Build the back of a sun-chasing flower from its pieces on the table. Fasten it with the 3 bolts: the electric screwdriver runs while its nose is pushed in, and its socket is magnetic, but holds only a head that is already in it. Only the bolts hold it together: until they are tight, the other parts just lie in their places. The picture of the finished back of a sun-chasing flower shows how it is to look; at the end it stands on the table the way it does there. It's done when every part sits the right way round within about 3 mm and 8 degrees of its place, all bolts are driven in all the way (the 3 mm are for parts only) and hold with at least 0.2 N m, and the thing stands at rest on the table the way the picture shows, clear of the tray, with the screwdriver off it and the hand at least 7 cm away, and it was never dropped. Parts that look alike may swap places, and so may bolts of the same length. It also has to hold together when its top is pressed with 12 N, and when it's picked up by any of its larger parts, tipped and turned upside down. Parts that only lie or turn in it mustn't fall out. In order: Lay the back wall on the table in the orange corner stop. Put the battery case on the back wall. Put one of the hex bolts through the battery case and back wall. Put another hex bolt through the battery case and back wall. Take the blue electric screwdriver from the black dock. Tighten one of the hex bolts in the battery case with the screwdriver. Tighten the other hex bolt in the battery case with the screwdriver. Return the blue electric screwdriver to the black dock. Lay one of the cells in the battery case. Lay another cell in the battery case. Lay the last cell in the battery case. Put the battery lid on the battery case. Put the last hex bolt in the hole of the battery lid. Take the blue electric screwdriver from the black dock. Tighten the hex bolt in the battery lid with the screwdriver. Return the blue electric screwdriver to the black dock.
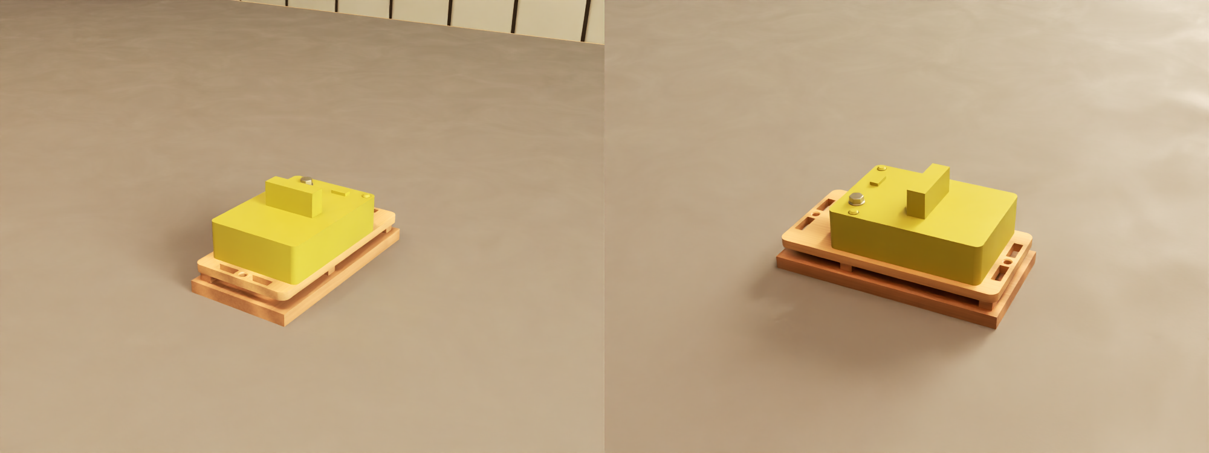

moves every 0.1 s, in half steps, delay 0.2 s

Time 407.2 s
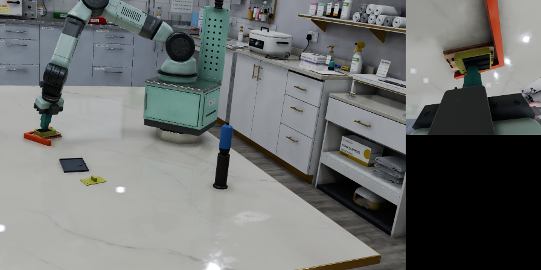C517 R358644692475594523434500425000e396523721

hold
R500498500
R500496500
R500492500
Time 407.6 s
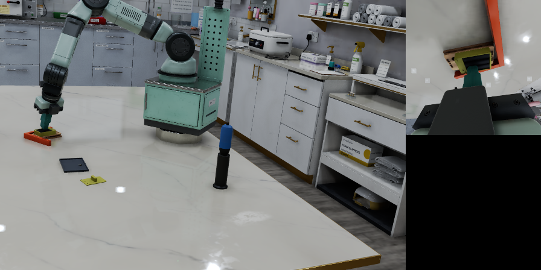C517 R358643692475594523434500425000e396523721

R501486497500500500530
R501478497
R500470500
R501478502
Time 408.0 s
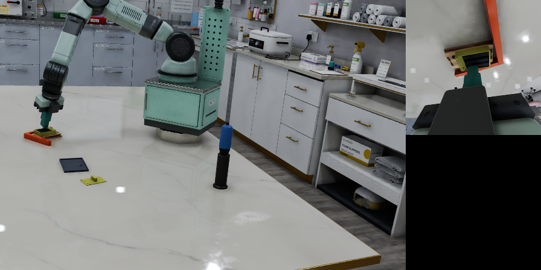C517 R359640691475594523434500425006e397520721

hold
hold
hold
hold
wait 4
